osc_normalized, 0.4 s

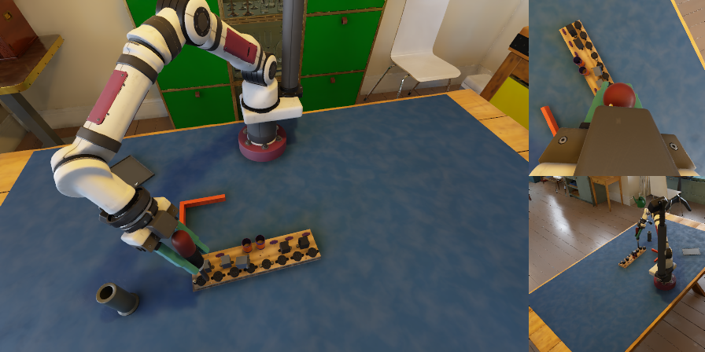R 452 -202 159, 24 42 -88, 87 -50 0, 30. Camera 654 -95 614, -63 9 -77, 18 98 -3

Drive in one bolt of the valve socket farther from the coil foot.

[-0.002, -0.002, -0.012, 0.000, 0.000, 0.000, 1.00]
